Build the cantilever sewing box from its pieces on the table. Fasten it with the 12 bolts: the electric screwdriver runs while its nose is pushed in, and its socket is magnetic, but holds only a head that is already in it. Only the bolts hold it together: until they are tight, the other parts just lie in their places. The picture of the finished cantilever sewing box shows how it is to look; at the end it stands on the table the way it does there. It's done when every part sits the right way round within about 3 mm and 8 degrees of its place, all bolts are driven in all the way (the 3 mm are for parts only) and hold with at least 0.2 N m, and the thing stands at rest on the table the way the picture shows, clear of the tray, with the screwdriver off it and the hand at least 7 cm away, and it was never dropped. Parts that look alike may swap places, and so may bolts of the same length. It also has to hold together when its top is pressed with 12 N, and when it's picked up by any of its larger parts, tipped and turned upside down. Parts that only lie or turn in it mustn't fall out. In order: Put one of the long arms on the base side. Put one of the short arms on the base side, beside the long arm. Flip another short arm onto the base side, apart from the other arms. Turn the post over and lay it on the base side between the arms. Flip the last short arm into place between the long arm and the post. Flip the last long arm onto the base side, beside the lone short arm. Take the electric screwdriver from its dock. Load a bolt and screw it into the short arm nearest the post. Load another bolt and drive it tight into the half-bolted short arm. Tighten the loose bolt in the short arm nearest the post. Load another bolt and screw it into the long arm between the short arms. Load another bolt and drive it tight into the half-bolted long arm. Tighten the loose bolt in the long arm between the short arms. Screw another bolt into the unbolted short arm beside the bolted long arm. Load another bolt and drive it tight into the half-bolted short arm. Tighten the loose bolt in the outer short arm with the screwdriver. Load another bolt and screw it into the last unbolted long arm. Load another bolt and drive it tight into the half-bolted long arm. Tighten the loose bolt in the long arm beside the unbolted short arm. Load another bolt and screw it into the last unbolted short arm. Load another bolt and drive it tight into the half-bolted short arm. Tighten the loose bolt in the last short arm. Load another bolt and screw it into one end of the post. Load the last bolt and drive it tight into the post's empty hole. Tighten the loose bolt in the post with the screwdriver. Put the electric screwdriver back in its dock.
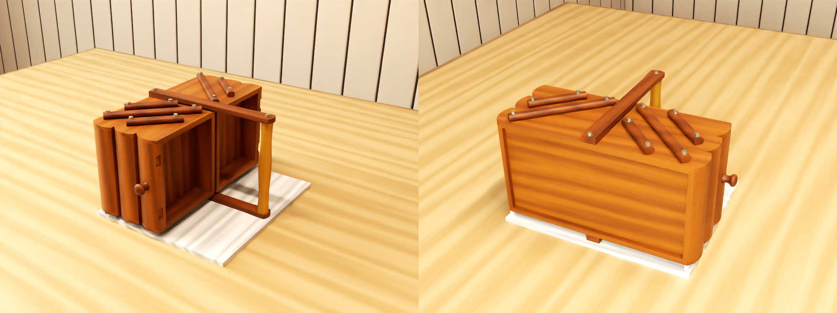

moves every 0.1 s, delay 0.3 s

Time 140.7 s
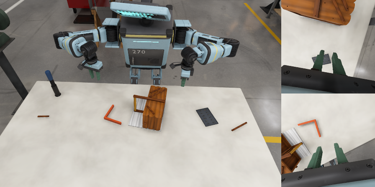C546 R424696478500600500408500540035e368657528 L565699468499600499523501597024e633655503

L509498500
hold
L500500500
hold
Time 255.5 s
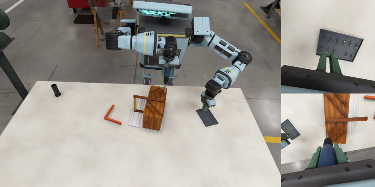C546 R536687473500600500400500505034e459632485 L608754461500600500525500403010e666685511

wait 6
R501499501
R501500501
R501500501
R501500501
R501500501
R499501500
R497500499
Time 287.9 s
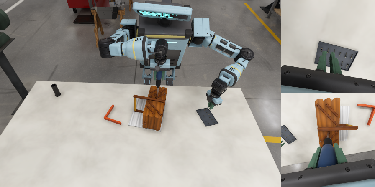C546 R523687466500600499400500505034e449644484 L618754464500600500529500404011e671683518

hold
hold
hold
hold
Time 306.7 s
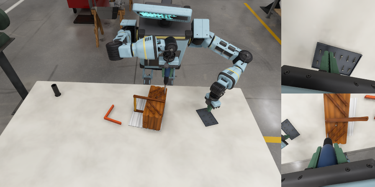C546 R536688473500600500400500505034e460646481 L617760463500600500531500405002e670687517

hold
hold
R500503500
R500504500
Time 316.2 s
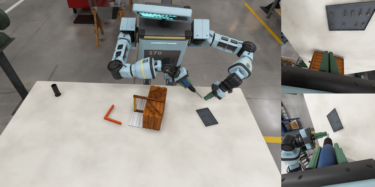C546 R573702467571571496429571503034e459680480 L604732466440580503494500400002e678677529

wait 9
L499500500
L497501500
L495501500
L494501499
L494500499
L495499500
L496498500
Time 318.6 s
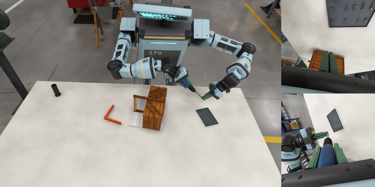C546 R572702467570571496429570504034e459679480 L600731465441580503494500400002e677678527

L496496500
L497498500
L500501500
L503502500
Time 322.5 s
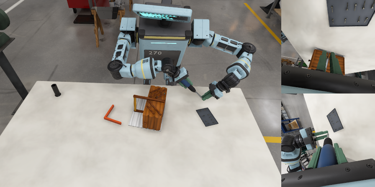C546 R573702467571571496429571503034e459680480 L600731465440580503494500400011e677678527

R478481508501500511500 L522521493505491480503e496500490
R477482509501500515500 L522526492505487475500
R479484509501500517500 L521527491504485473500
R480486509501500518500 L519529492503485473500
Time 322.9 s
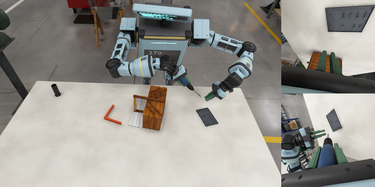C546 R568698468568573496427568503034e456676480 L606732464446584503498502400011e677677528

R481485508501500517500 L517529492501485474503
R481486509501500517500 L513527494500488480496
R481486510501500517500 L508523496500494488500
R480485510500500518500 L504515498500498495500
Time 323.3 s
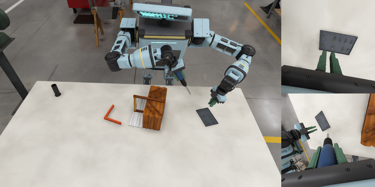C546 R559691472548588498413548505034e458662479 L616744460480598501521505402014e674680521

R480485510500500518500
R480486510501500516500
R480486511501500514500
R481489510500500510500
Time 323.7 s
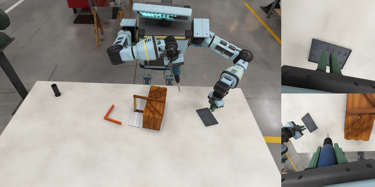C546 R550685476524597499403524505034e462650480 L619753458500600500532500405010e670685516

R484493509500500507500e496488504
R489500506 Le501498499
R494505503e496500500
R497508502501500501500
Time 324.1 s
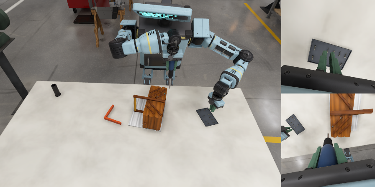C546 R542680481503600499400503505034e465642481 L620754458500600500532500405010e670685516

R500497501
hold
hold
L500501500
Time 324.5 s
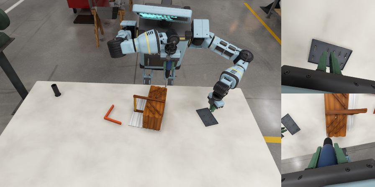C546 R539681483500600500400500505034e463641482 L619753458500600500532500405010e670685515

hold
hold
hold
hold
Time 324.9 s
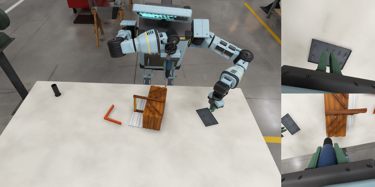C546 R539682483500600500400500505034e463642481 L619754458500600500532500405010e670685515

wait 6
R500501501
R500503502
R500503502
R500503502
R500502501
R500501500
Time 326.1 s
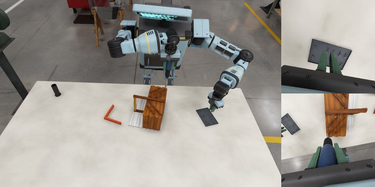C546 R539683483500600500400500505034e463642481 L619754458500600500532500405010e670685515

R500501500
R500501500
R500501500
hold
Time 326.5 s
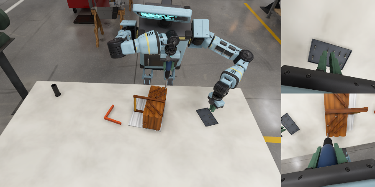C546 R539684483500600500400500505034e463643481 L619754458500600500532500405010e670685515

R500499500
hold
hold
hold
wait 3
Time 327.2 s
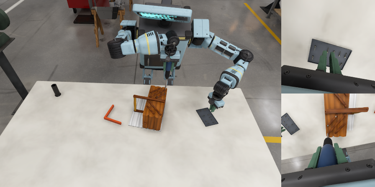C546 R539684483500600500400500505034e463643481 L619754458500600500532500405010e670685515

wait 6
R499499501
R499500501
R498500501
hold
R500500499
R502500498
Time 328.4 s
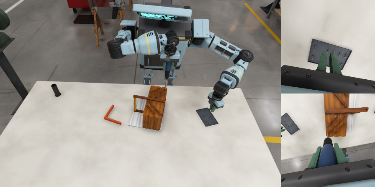C546 R538685484500600500400500505034e462643481 L619754458500600500532500405010e670685515

R503500498
R502500499
R501501501
R500501503
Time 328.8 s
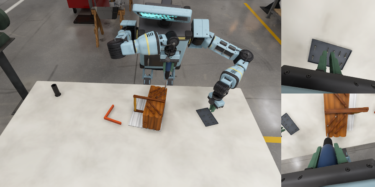C546 R539685483500600500400500505034e462643481 L619754458500600500532500405010e670685515

R499500503
R499500502
R499500500
R500500498
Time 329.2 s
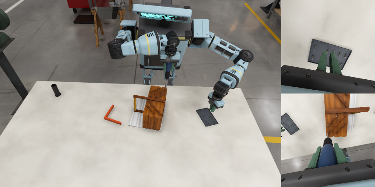C546 R539686484500600500400500505034e463644481 L619754458500600500532500405010e670685515

hold
hold
hold
hold
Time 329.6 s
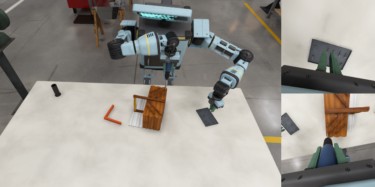C546 R539686483500600500400500505034e463644481 L619754458500600500532500405010e670685515

Re504522495
hold
R500500500
hold
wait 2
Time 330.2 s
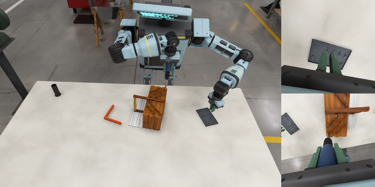C546 R539686484500600500400500505034e464649480 L620753458500600500532500405010e670684515

hold
hold
R500500500
hold
R499500501
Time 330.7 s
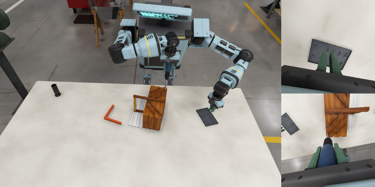C546 R539686484500600500400500505034e464650480 L619754458500600500532500405010e670684515

R498500501
R498500500
R499500500
R499500500
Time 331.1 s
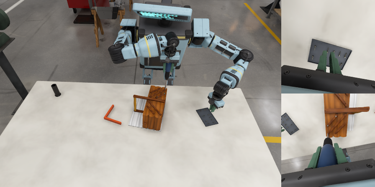C546 R538686484500600500400500505034e464650480 L620754458500600500532500405010e670684515

R501501500
R502501499
R503500499
R503500499
R501500500
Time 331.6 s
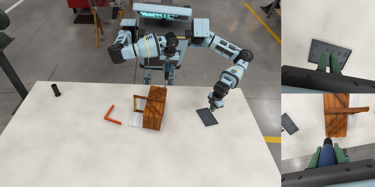C546 R538687484500600500400500505034e463650480 L619754458500600500532500405010e670684515

R499500502
R498500503
R498499502
R500499500
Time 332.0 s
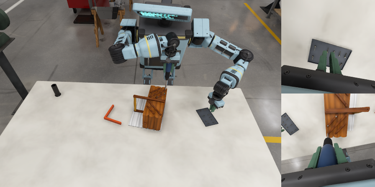C546 R539687483500600500400500505034e464650480 L620754458500600500532500405010e670684515

R501499499
hold
R500499500
hold
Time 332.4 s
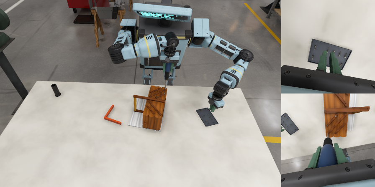C546 R538687484500600500400500505034e463650480 L619754458500600500532500405010e670684515

hold
Re505520496
hold
hold
R500500500e497493501
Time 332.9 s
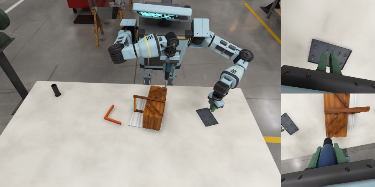C546 R538687484500600500400500505034e464650480 L619754458500600500532500405010e670684515

hold
hold
hold
hold
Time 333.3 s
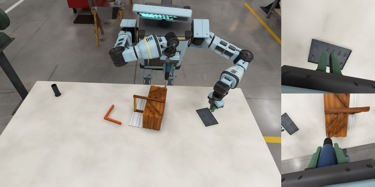C546 R538687484500600500400500505034e465654479 L619754458500600500532500405010e670685515

hold
hold
hold
hold
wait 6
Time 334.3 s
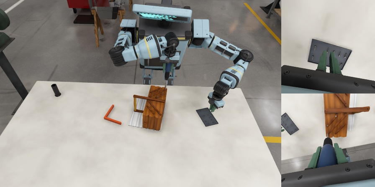C546 R538687484500600500400500505034e464653479 L620754458500600500532500405010e670685515

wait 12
R500501500 L500502500
R500502500e498496501 L500509500
R500503500e497492502 L499515499
R500504500e497492502 L499516499
R500505500e497493501 L499515500
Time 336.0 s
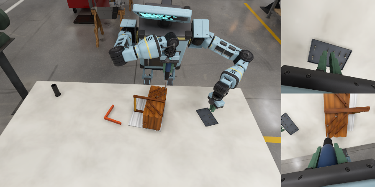C546 R538687484500600500400500505034e464654479 L620754458500600500532500405010e670685515

L500513500
Re498493501 L500510500
Re498489503 L500507498e498501499
L500507500
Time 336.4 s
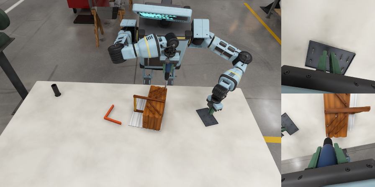C546 R538688484500600500400500505034e463650480 L619762458500600500532500405010e669687515

R500503500
L500504502
hold
R500503500
